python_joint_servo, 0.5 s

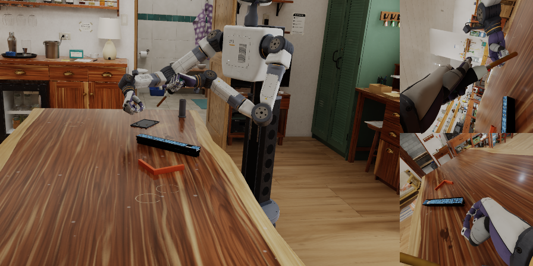R joints 40 32 -34 67 96 -64 6, 614 -147 107, -35 75 -56, 93 32 -16, 0, tips 18 41 106, 19 53 107, 7 45 62, -10 43 56, -22 42 51. L joints 24 11 -59 117 -39 -65 16, 533 -38 217, 82 21 -54, -53 64 -56, 0, tips 67 -95 78, 21 -32 80, 6 -26 65, -11 -25 57, -27 -27 51. Torso joints 701. Base. Camera 1687 1488 574, -64 -72 -28, -76 65 5
right.servo_j([0.694, 0.562, -0.599, 1.176, 1.674, -1.111, 0.104])
right.gripper.move(0.000)
right.move_thumb(0.018, 0.041, 0.106)
right.move_index(0.019, 0.053, 0.107)
right.move_middle(0.007, 0.045, 0.062)
right.move_ring(-0.010, 0.043, 0.056)
right.move_little(-0.022, 0.042, 0.051)
left.servo_j([0.418, 0.188, -1.027, 2.051, -0.676, -1.129, 0.276])
left.gripper.move(0.000)
left.move_thumb(0.067, -0.095, 0.078)
left.move_index(0.021, -0.032, 0.080)
left.move_middle(0.006, -0.026, 0.065)
left.move_ring(-0.011, -0.025, 0.057)
left.move_little(-0.027, -0.027, 0.051)
torso.move(0.701)
base.move(0.000, 0.000, 0.000)

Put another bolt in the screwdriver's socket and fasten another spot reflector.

right.servo_j([0.672, 0.639, -0.756, 1.180, 1.970, -0.847, -0.114])
right.move_thumb(0.019, 0.046, 0.103)
right.move_index(0.020, 0.048, 0.105)
right.move_ring(-0.010, 0.043, 0.057)
left.servo_j([0.416, 0.187, -1.025, 2.053, -0.673, -1.130, 0.277])
left.move_thumb(0.065, -0.095, 0.080)
left.move_index(0.022, -0.031, 0.076)
left.move_middle(0.005, -0.030, 0.061)
left.move_ring(-0.012, -0.028, 0.053)
left.move_little(-0.026, -0.027, 0.051)
torso.move(0.703)
base.move(0.000, 0.000, -0.001)
